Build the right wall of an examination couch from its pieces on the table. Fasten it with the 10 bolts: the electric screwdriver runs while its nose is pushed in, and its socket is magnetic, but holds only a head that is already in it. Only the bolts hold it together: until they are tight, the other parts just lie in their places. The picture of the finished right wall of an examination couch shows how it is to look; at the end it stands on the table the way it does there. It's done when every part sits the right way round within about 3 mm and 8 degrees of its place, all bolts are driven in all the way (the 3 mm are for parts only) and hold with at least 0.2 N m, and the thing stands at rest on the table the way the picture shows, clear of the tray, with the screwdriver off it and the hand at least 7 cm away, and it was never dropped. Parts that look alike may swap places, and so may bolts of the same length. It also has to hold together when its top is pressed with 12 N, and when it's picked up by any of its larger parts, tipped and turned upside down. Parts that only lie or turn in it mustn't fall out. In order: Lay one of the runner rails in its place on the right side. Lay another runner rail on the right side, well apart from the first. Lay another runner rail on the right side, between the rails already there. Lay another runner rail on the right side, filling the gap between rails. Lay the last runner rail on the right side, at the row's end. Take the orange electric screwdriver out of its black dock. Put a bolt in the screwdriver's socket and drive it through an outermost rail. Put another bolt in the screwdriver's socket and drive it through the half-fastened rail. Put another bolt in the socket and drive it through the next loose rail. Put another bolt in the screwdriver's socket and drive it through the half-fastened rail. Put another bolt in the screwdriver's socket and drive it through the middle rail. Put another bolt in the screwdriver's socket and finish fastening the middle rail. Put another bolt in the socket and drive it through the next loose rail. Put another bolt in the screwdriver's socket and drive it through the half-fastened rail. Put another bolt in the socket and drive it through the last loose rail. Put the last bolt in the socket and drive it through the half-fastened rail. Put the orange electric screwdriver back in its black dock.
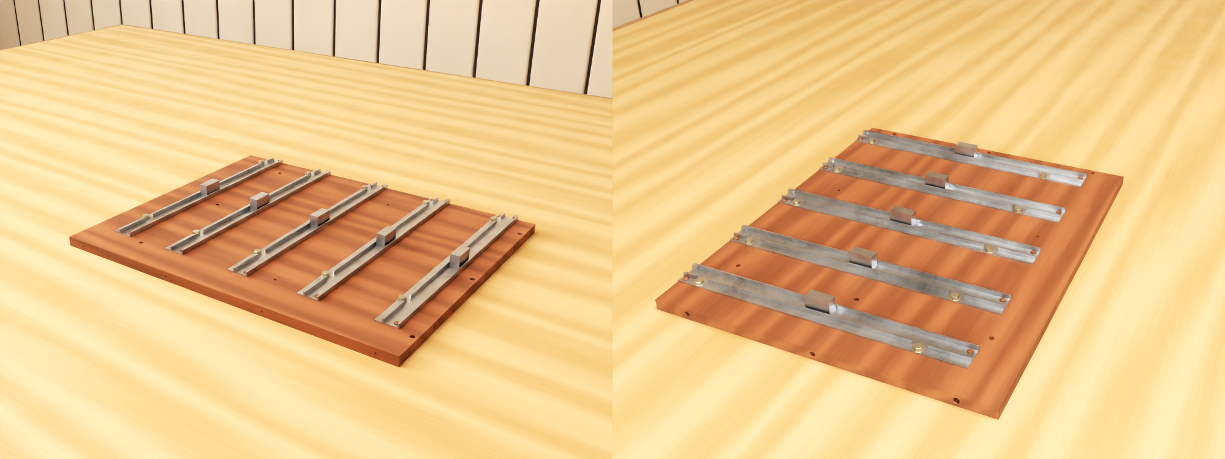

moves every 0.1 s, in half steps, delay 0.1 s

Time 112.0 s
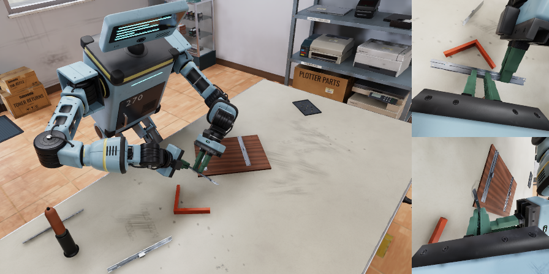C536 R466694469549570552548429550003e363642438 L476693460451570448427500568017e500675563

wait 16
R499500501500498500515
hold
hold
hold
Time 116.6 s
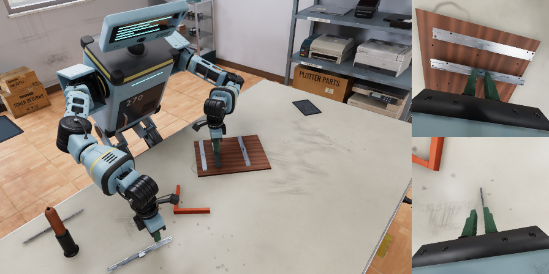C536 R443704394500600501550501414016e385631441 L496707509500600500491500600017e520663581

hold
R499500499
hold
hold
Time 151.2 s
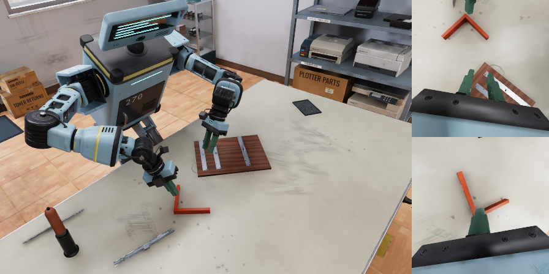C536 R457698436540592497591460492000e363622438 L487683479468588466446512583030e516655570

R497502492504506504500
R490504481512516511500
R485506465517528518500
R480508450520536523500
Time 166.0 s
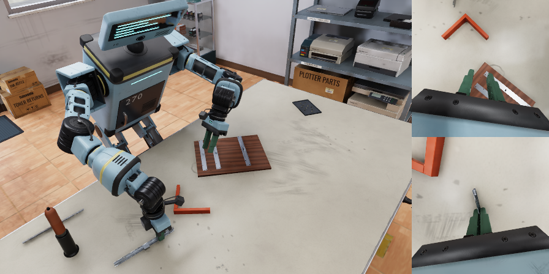C536 R445712402500600500558500419003e385631441 L487683479468588466446512583030e516655570

R503466511 L500494492497496506500
R507462528 L499492489496494507500
R512464546496488496500 L496490483495494509500
R519468566490472491500 L495492479496494510500
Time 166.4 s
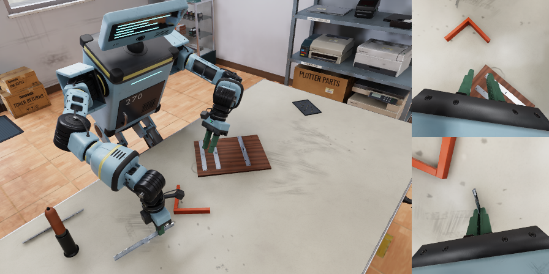C536 R447704407501600498561498421003e380625440 L487681476465585462441512580030e516656570

R524474575486454485500e459462495 L493496478498492509500
R525482577485442481500 L492502479498492509500
R527486578485436475500 L489506479496494510500
R530488581487434472500 L488508481496494510500
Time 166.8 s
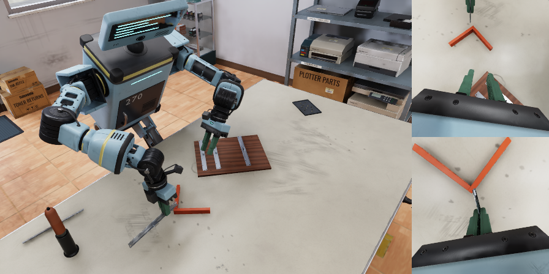C536 R452700424518598490586480453003e371619439 L485681471461582458437509577030e513658567

R531488582490432472500e464500498 L489510482495492509500
R530488586494432471500 L491512484496492507500
R529488588500434470500 L488514484496494510500
R526490588503434470500 L486514485496494510500
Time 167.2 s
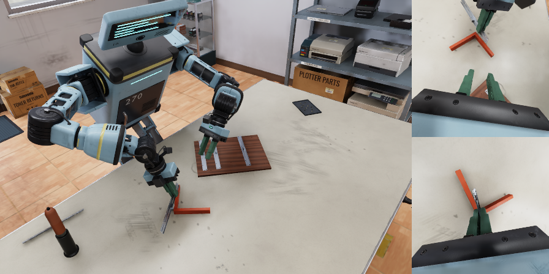C536 R458697443542591501591458501003e363621438 L482684468457578454432506573030e511661567

R524490587505434470500e483524498 L488512486496494510500
R523490585510434471500 L489512488498494509500
R521490575513438474500 L491512489498494509500
R515492564514442478500 L490512491498494509500
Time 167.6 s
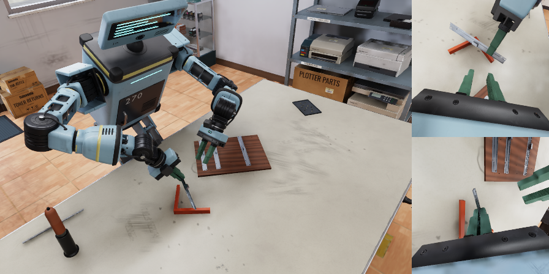C536 R462695459552581526573441536003e361628438 L480686465455574451429503570030e509664567

R508492551515450481500 L493506493498496509500
R506492538513462485500 L494504495497498506500
R504496522508478491500
hold
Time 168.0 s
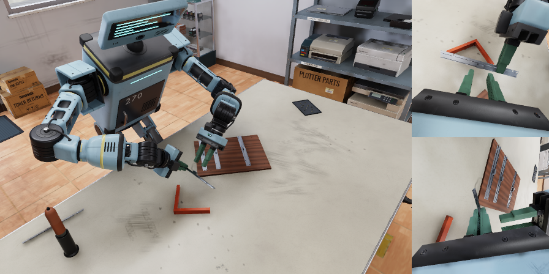C536 R465694469549570551550429550003e363637438 L478688464452571448427501568030e508666567

hold
R500498500 L500500500
hold
hold
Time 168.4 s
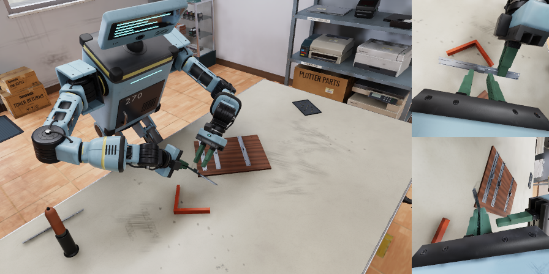C536 R465694469549570552549429550003e363637438 L478688464452571448427501568030e508666567

hold
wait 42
L494508495500500503500
L488520489
L485524487
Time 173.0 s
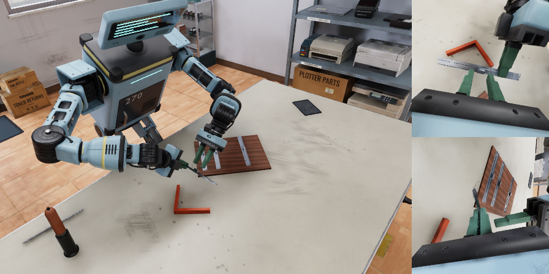C536 R465694469549570552549429550003e363637438 L477690462451570448427500568030e507667566

L485520487501500501500
L490514491
hold
R500500500
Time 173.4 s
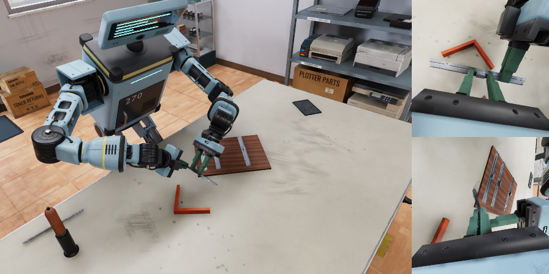C536 R465694469549570552549429550003e363637438 L475693460451570449427499568030e504668564

L500500500500500500470
hold
hold
hold
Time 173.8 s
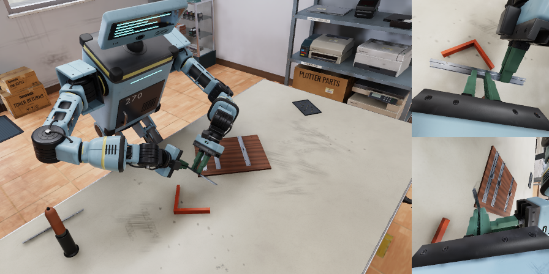C536 R465694469549570552549429550003e363637438 L475693460451570449427499568017e504668564

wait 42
R500500500500498500515
hold
R500500500500500500500
hold
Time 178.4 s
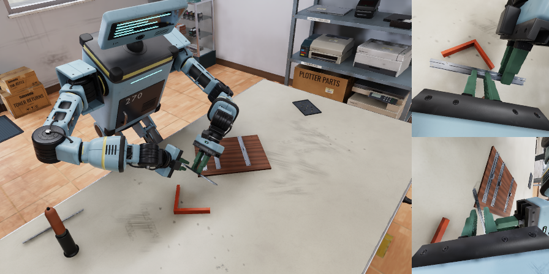C536 R465694469549570552549429550018e363637438 L475693460451570449427499568017e504668564

hold
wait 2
R494494495
R489484488e489486498
R479470478 L505500510504506496500
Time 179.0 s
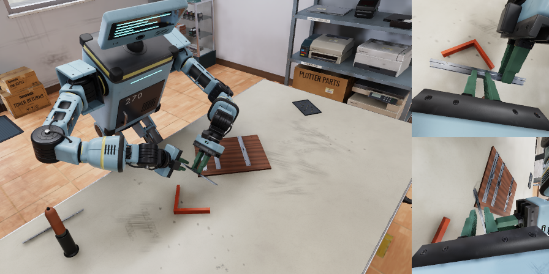C536 R463692468549570552549429550018e362635438 L475693460451570449427499568017e505668564

R470458470500500500507 L515504525509514490500
R467468471500506506500 L526504540515522481500
R468492482502512515500 L535510553520528475500
R460508485506518527500 L546512566521532473500e527462508
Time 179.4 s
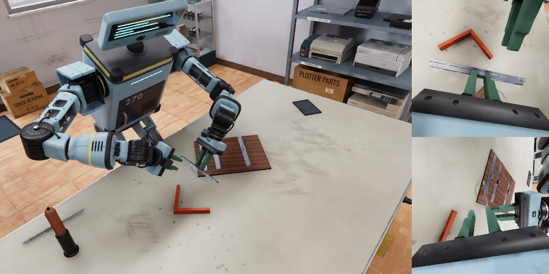C536 R456686463547572550555431548025e355632438 L480694469454581464438500579017e508663564

R446512479507524531500 L554512578520532472500
R429514474507528534500e456480507 L558510585517532469500
R415514469506530535500 L561510585515532468500
R409516467505532534500 L561512582514532467500
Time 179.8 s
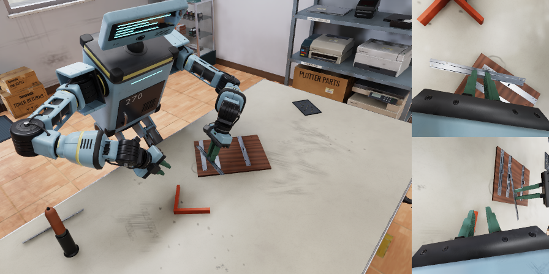C536 R442689457538580546578445530025e346628440 L493696486468593484459501591017e515657570

R406518467503532535500 L562516583514534467500
R406516467502532534500 L561514579511532467500
R408516465502532531500 L558516573508528470500
R408516465500532530500 L549522563506522476500
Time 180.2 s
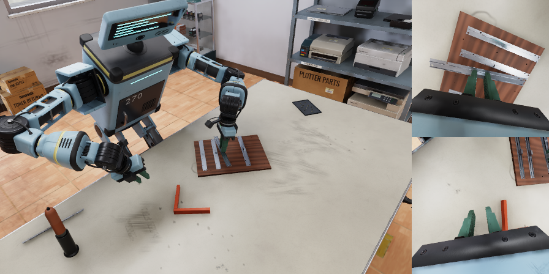C536 R418693449527588538595469504025e332629444 L507700505492600498484501599017e521654580

R406516467499534531500 L537524549503518481500e522496541
R405516465499534531500e449500524 L523526531502512489500
R406514464497534530500 L511526515
R409512464496536529500 L503518503
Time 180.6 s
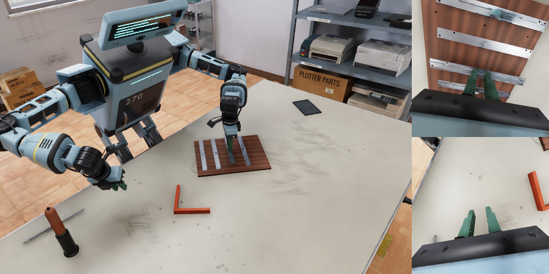C536 R398696441515594531597491479025e320629450 L511706511499600500491500600017e524654587

R406518467496536529500 L500512500
R408514465494536527500 L501500499499500499500
R406514464492536527500
R410516465490536526500e462516530
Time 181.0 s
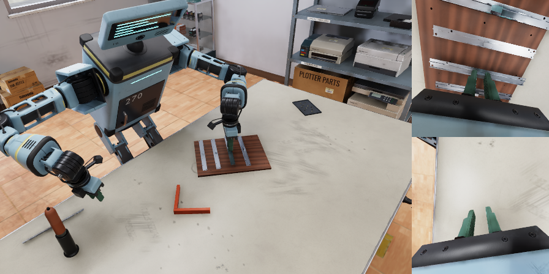C536 R377699434504597523587508452025e310632456 L512707511499600499491501600017e524655587

R413516468489538525500
R423514472490536523500
R436512475490532520500
R455514481490528518500
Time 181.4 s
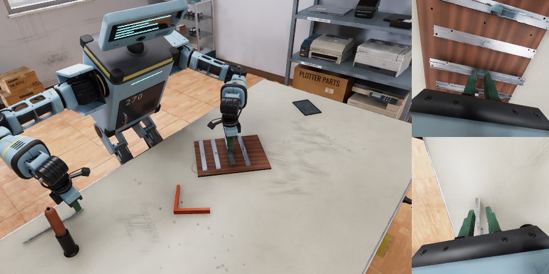C536 R363702428494598517572516432025e304634462 L512707511499600499491501600017e524655587

R471514487491522513500
R484510494495512509500
hold
hold
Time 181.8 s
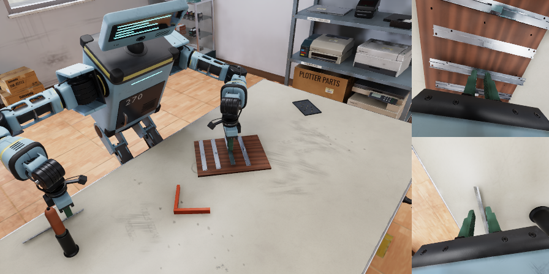C536 R359704426489598514563518424025e304634462 L512707511499600499491501600017e524656587

hold
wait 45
L500504500500498500500
L501512501501496501500
L501516501
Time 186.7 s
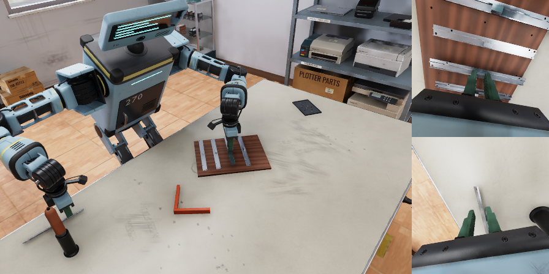C536 R359704427489598514563518424025e304634462 L512708511499600500489500599017e524656587

L500514500
L500512500
L500508500
L500506500
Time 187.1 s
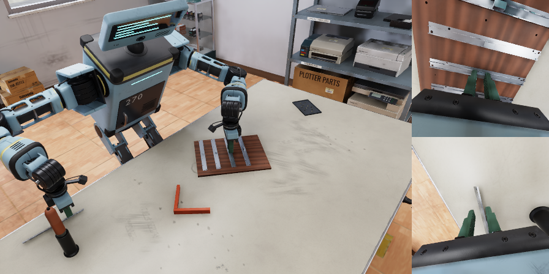C536 R359704427489598514563518424025e304634462 L512710511499600500489500599017e524657587

L500506500
L500508500
hold
hold
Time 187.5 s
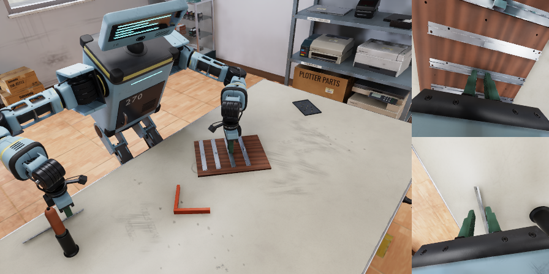C536 R359704427489598514563517424025e304634462 L512710511499600500489500599017e524657587

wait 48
L500504500
L500502500500500500515
L500500500500500500513
hold
hold
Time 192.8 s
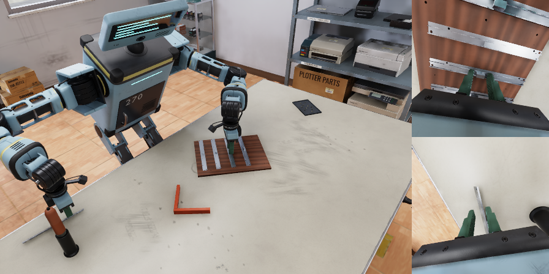C536 R359704427489598514563518424025e304634462 L512710511499600500489500599030e524657587

hold
L500498500
L500496500
L499488499
L499478499
L500472500
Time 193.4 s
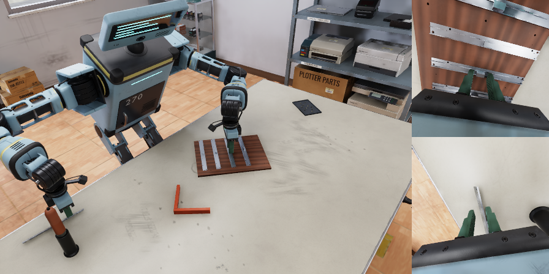C536 R359704427489598514563518424025e304634462 L512707511499600499489500599030e524656587

L501468501
L501460501501500499500
L500450500
L499452499
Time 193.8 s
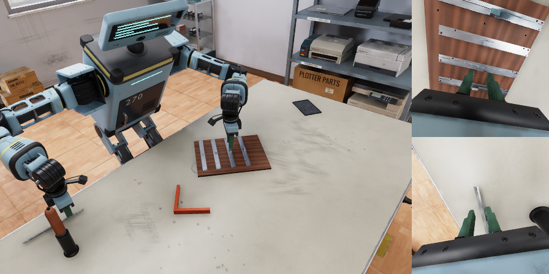C536 R359704427489598514563518424025e304634462 L512697511499600500489500599030e525653586

L500462500
L500480500500500500500
L500492500
Le501492501
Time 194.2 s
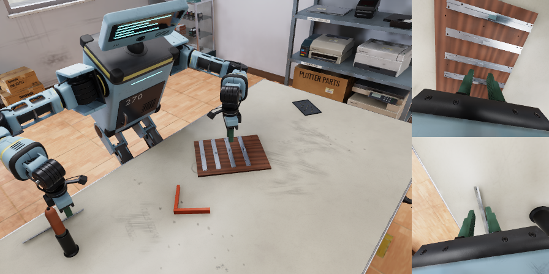C536 R359704427489598514563518424025e304634462 L512694511499600500489500599030e525650586

hold
hold
hold
hold
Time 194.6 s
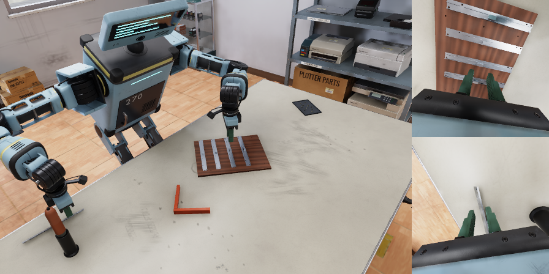C536 R359704427489598514563518424025e304634462 L512694511499600500489500599030e526649586

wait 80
R499508499
R497516500
R496526502
R495532503
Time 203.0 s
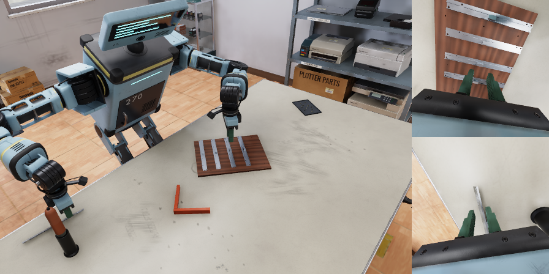C536 R359707427489598514563518424025e304634462 L512694511499600500489500599030e526650586

R496530504
R497522503499502499500
R499512501
R499504501500500500500
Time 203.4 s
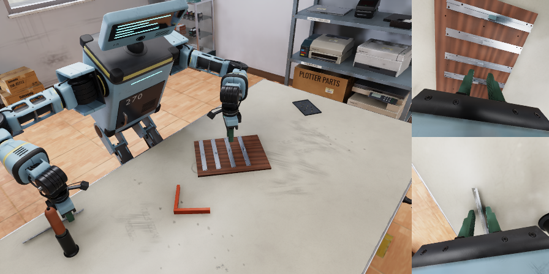C536 R358712427489599513563517424025e304634462 L512694511499600500489500599030e525650586

hold
R500502500500500500475
hold
hold
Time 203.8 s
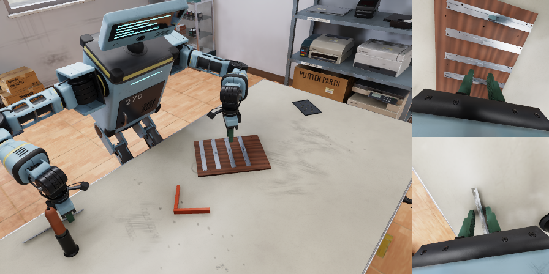C536 R358712427489599513563517424009e304634462 L512694511499600500489500599030e525650586

hold
hold
hold
hold
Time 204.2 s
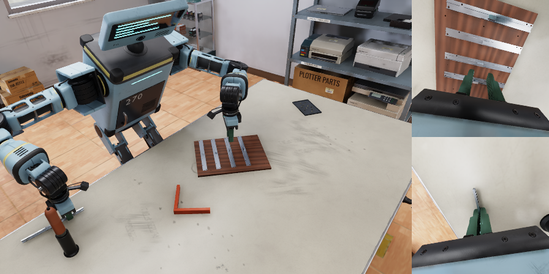C536 R358712427489599513562517424003e304634462 L512694511499600500489500599030e525650586

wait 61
R500498500
R500486500 L495498493496496502500
R500470503 L491494486493492505500
R498454514 L486492479491488510500
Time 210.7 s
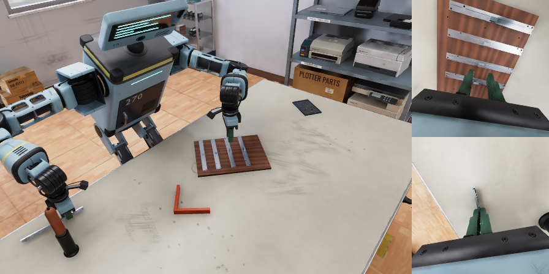C536 R358709428490599513563517424003e303634463 L511693510498600497486502599030e525650586

R500448530500498500500 L482490473489486512500
R525464547496488496500e484506518 L478488467488484513500
R555486558491476492500 L475484462488484513500
R579494552488466486500 L475484459489484515500
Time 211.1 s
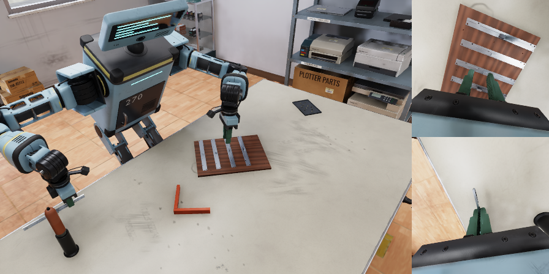C536 R363702437491599508570512430003e300634466 L506691503489599488474509596030e524652583

R596492540486460482500 L474482458489486515500
R604494531486456479500 L474486460489486515500e489500482
R608496527487454478500 L472486459489484515500
R608496527490456475500 L472486459489484515500
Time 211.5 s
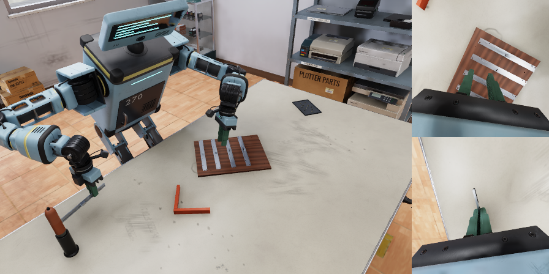C536 R388700445507600497591492460003e308632458 L500687492479595478461513591030e522652579

R608496527492456474500 L472488459491486516500
R609494528493456475500 L474486458491486516500
R609492528496456475500 L474490458492486515500
R609492528497454473500e562492464 L474490458491486516500
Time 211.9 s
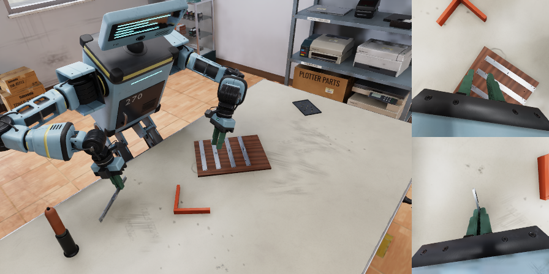C536 R409699451525597498596475488003e320632450 L494684484472591470451513586030e518655574

R609494528500456473500 L472492459491486516500
R608492530501456474500 L472494459492486517500
R606492531503456473500e572498471 L472498459492486517500
R606490531506456473500 L471498458492486517500e488516481
